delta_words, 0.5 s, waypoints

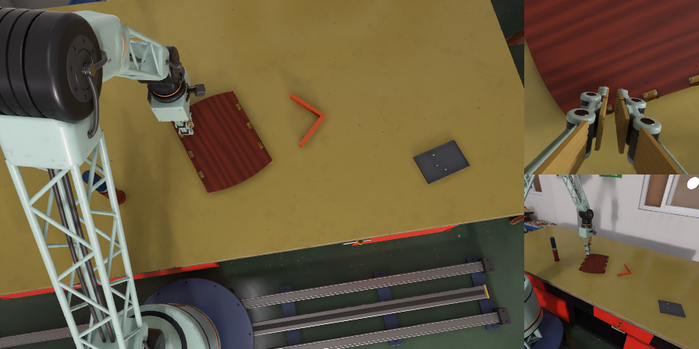R -234 1148 510, 2 100 0, 1 0 -100, 11. Base. Camera 1235, -1 95 30, 100 1 0

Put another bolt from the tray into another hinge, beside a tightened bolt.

B502443500
